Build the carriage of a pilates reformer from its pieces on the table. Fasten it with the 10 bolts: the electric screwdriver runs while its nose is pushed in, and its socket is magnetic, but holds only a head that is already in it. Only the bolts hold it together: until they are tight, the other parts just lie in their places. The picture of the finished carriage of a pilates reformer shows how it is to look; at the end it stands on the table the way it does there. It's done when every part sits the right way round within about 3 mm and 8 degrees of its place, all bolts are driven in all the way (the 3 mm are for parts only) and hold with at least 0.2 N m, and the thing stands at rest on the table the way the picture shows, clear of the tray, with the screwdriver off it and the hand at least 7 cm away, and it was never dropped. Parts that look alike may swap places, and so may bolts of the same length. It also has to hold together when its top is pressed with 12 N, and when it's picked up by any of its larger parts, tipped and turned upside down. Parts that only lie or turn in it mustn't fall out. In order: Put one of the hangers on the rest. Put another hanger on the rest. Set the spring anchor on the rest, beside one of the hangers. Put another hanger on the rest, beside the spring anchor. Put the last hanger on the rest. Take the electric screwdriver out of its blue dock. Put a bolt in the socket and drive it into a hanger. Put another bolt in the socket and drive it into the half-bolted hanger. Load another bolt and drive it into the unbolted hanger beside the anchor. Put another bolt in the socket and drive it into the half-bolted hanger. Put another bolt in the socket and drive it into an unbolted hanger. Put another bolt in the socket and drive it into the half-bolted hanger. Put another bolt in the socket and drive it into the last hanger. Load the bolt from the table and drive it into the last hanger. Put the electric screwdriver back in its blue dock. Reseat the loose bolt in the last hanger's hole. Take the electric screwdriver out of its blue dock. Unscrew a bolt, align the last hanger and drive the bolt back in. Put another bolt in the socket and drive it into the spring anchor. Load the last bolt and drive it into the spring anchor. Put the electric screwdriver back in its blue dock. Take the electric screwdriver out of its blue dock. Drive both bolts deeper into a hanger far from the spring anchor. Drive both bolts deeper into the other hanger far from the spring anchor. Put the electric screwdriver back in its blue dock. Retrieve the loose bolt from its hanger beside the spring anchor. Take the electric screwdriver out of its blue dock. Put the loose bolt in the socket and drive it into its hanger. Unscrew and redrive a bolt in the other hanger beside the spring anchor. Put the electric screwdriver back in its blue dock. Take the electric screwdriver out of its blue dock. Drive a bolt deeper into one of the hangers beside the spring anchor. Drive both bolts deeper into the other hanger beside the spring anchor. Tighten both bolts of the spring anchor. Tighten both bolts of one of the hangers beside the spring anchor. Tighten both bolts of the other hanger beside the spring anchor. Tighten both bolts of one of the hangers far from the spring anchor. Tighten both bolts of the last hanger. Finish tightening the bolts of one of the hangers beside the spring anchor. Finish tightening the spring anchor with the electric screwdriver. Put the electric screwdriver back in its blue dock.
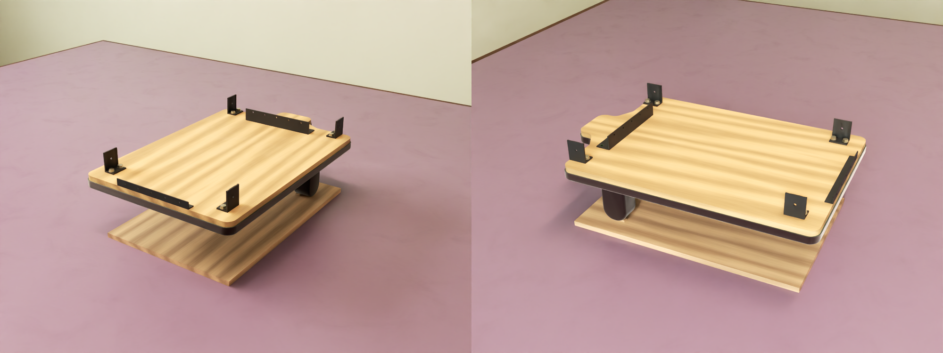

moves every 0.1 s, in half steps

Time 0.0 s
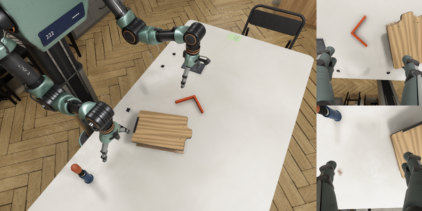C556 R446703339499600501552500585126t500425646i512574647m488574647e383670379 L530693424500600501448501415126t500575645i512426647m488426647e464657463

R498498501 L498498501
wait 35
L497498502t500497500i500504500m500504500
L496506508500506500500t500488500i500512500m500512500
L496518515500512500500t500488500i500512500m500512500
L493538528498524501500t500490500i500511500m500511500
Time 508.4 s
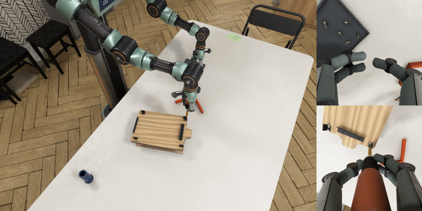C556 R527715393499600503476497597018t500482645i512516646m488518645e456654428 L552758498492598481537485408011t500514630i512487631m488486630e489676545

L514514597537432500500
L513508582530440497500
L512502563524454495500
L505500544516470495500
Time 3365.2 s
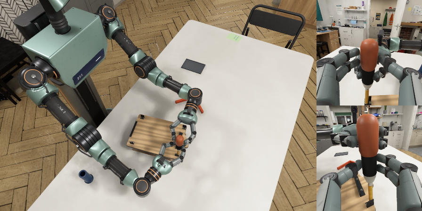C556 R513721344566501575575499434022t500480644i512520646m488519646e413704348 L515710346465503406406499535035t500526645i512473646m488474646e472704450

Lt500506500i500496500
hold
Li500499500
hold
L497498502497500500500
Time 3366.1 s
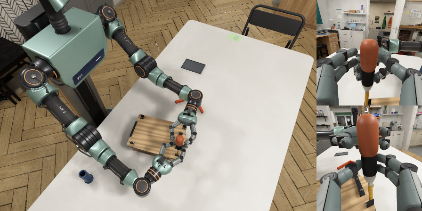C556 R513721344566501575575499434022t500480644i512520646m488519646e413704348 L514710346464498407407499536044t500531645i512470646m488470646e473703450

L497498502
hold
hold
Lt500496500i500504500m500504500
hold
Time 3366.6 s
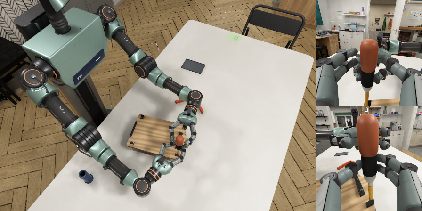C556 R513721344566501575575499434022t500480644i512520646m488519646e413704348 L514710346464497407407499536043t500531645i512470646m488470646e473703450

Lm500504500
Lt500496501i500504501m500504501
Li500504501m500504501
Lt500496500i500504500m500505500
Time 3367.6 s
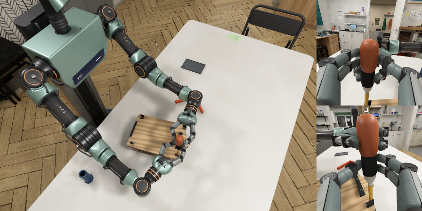C556 R513721344566501575575499434023t500480645i512520646m488519646e413704348 L514710346464497407407499536028t500522645i512477646m488477646e473703450

hold
hold
hold
hold
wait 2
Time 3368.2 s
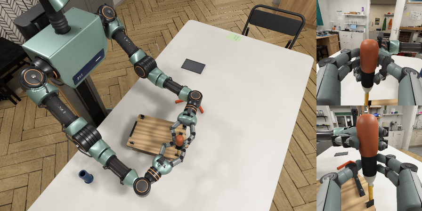C556 R513721344566501575575499434023t500480645i512520646m488519646e413704348 L514710346464497407407499536028t500522644i512477646m488477646e473703450

hold
hold
R497500502 L498500504m500527489
R497504502 L498504504
R497508502 L498508504
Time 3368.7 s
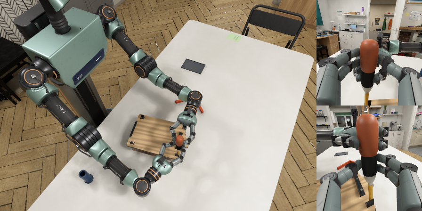C556 R513721344566501575575499434023t500480645i512520646m488519646e413704348 L514710346464496407407499536028t500522644i512477646m488477646e473703450

R497510502 L498510504
R498508501 L500510503
R497506500 L500508503
hold
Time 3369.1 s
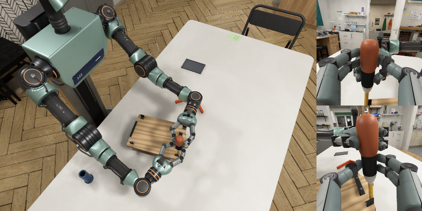C556 R513723344566500575575499434022t500480644i512520646m488520646e414703348 L514712345464496407407500536028t500522644i512478646m488478646e474702450

hold
R497500502498502501500 Li500526490
Rt500530485i500472487m500472487
hold
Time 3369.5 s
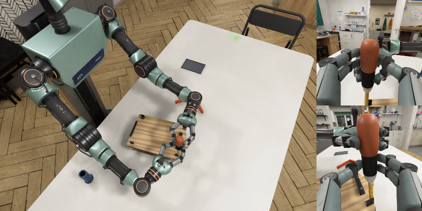C556 R513723344566501575575499434022t500481644i512520647m488520647e413704348 L514712345465496406406500535027t500522645i512478646m488478646e473703450

L498502504500502500500
hold
Lm500525490
hold
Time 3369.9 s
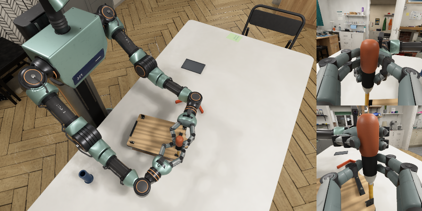C556 R513723344566501575575499434022t500481644i512520647m488520646e413704348 L514712345465496407407500536027t500522645i512478646m488478645e474702449

R498498501 L498498507
R498494501t500529485 L498494507
R498492501t500530485 L498492504
R497490500i500473488 L498490504m500526490
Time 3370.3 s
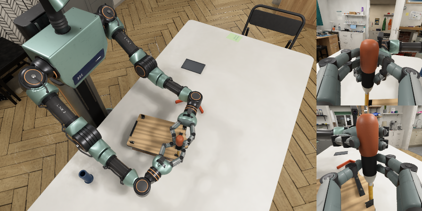C556 R513722344566501575575499434022t500480644i512520646m488519646e413704348 L514711345464496407407499536027t500522644i512478646m488478646e474702450

hold
hold
hold
hold
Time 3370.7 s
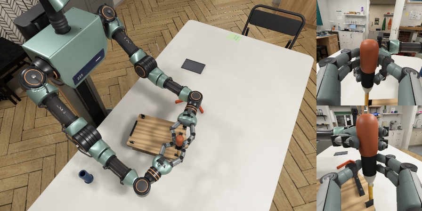C556 R513722344566501575575499434023t500480645i512519646m488519646e413705349 L514711345464497407407499536027t500522644i512477646m488478646e473703450

hold
hold
Rt500531484
hold
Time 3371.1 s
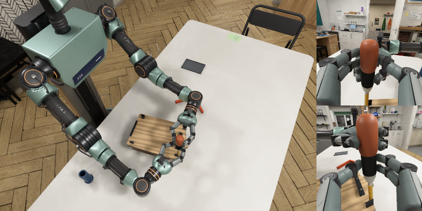C556 R513722344566501575575499434023t500480645i512519646m488519646e413705349 L514711345464496407407499536027t500522644i512477646m488478646e473703450

Rt500525488i500478491m500478491
R496494501t500510496i500491497m500491497
Rt500499500i500501500m500501500 L498494504i500527489
Rt500498500i500502500m500502500
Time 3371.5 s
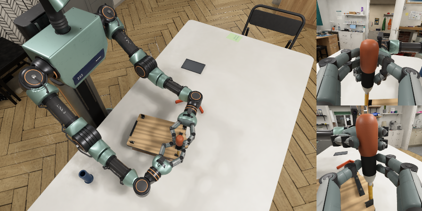C556 R513722344567501575575499433026t500478645i512521647m488520646e412705349 L514711345464496407407499536027t500522644i512478646m488478646e473703450

Rt500498500i500503500m500503500
R497494502t500497500i500504500m500504500
Rt500492500i500508500m500508500
hold
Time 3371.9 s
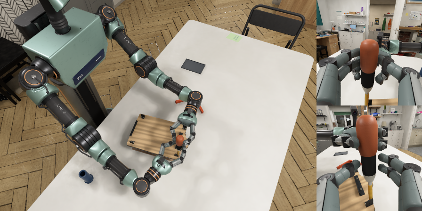C556 R513721343567501575575499433037t500472645i512526647m488526646e412705348 L514710346464496407407499536027t500522644i512478646m488478646e473703450

Rt500495500
hold
hold
Lt500469485
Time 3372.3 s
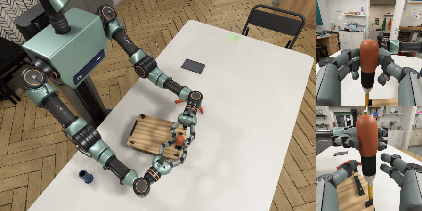C556 R513721343567501575575499433044t500469645i512530647m488529646e412705348 L514710346464496407407499536027t500522644i512478646m488478646e473703450

R498494504
L495494504
L495492504
hold
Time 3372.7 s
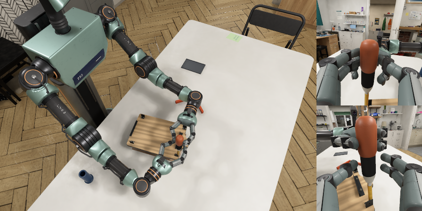C556 R513721343567501575575499433044t500469645i512530647m488530646e412705348 L514710346464497407407499536027t500522644i512478646m488478646e473703450

R496494505 L497492502
R496492505 L497490502
L497488502
R497492502
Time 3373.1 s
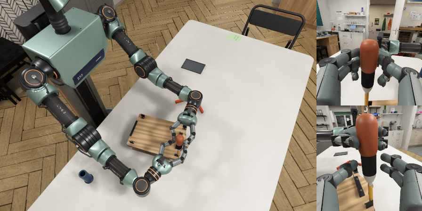C556 R513720344567501575575499433044t500469645i512530647m488530646e412705349 L514709345464496407407500536027t500522644i512478646m488478646e473703450

R497492502 L496492505
R497490502 L496490505
R495492504
R497490502 L497492502
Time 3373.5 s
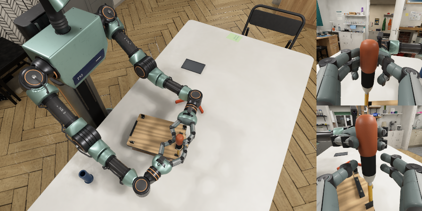C556 R513719343567501575575499433044t500469645i512530647m488530646e412706349 L514708346464496407407500536027t500522644i512478646m488478646e473704450

R497492502 L497492502
hold
hold
hold
hold
hold
hold
R498496504
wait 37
Li500527488
hold
hold
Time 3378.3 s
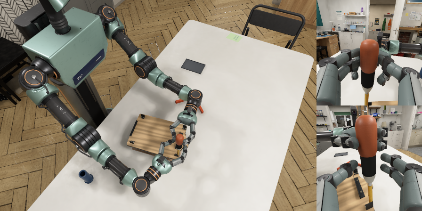C556 R513719343567501575575499433044t500469645i512530647m488530646e412706349 L514708345464496407407499536027t500522644i512478646m488478646e473703450

hold
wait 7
R494498505 L495496504
R488498507 L490498507
R482498509 L484500509
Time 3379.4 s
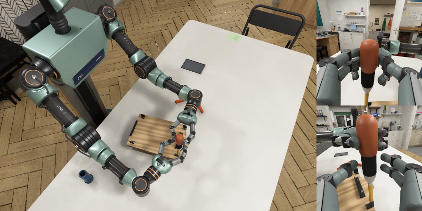C556 R512719344567501575575499433044t500469645i512530647m488530646e411707349 L514708346464496407407499536027t500522644i512478646m488478646e472704450

R479498508 L480500510
R480500507498498501500 L483498507
L489498506
R495500504 L494500502
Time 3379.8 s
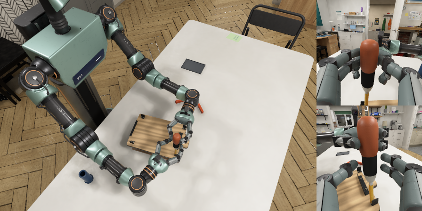C556 R509719345566502575575499434044t500469645i512530647m488530646e408710350 L511709347464496407407500536027t500522644i512478646m488478646e469708451

R500500503 L497502502
R498502504 L498502501
R498502504 L498500504
R498504504t500504500i500495500m500495500 L498500504
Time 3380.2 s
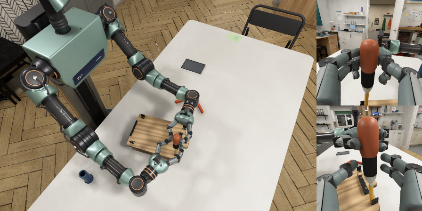C556 R509720345566502575575499434044t500469645i512530647m488530646e408710350 L511710347464496407407500536027t500522644i512478646m488478646e469708451

R497502502 L498500504
R497502502t500504500i500495500 L498500501
Rt500504500i500495500m500495500
Rt500504500i500495500m500495500
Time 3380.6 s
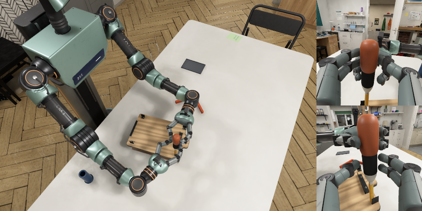C556 R509721345566502575575499434034t500473645i512524647m488524646e408710350 L511710346464496407407500536027t500522644i512478646m488478646e470708451

Rt500504500i500495500
Rt500504500i500499500m500500501
Rt500504501m500501500
Rt500504501
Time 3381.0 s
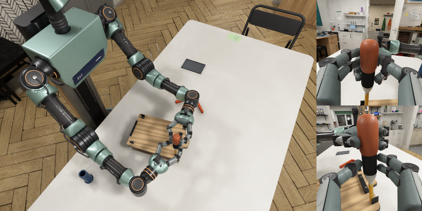C556 R509721345566502575575499434027t500479646i512523647m488523647e408710350 L511710347464496407407500536027t500522644i512478646m488478646e469708451

Rt500502499i500496499m500496499
Rt500515493i500485495m500485495
Rt500526486i500475490m500476491
Rt500531483i500472488m500473489
hold
L498500504
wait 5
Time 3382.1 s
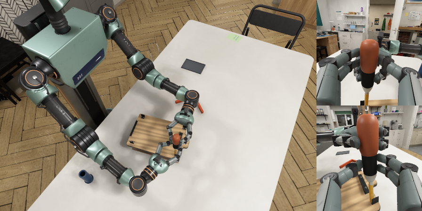C556 R509721345566502575575499434023t500481644i512520646m488520646e408710350 L511710347464496407407500536027t500522644i512478646m488478646e469708451

hold
hold
hold
hold
hold
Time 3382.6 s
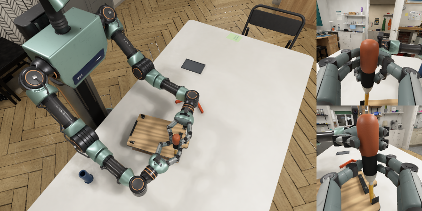C556 R509721345566502575575499434023t500481644i512520646m488520646e408710350 L511710347464496407407500536027t500522644i512478646m488478646e469708451

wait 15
Lt500470485
hold
hold
hold
Rm500474489
hold
hold
hold
hold
hold
hold
hold
hold
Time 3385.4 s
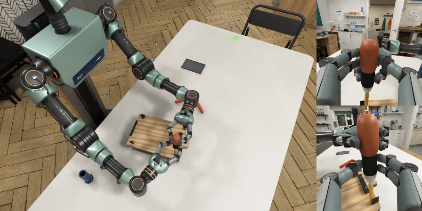C556 R509721345566502575575499434023t500481644i512520646m488520646e408710350 L511710347464496407407500536027t500522644i512478646m488478646e469708451

hold
hold
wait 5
R498500501 L498502504
R497504502 L498508504
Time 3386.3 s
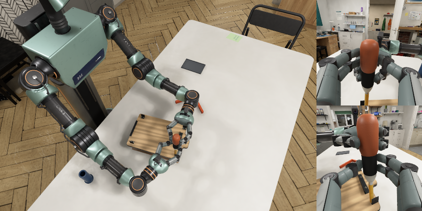C556 R509721345566502575575499434023t500481644i512520646m488520646e408710350 L511710347464496407407500536027t500522644i512478646m488478646e469708451

R497508502 L498512504
R500510503 L500514503
R500508503 L500512503
hold
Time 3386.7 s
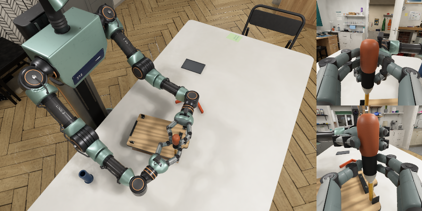C556 R509722345566502575575499434022t500481644i512520646m488520646e409709350 L510711347464496407407500536027t500522644i512478646m488478646e470707451

hold
hold
R498502501
Ri500472488 Lt500469485i500526489
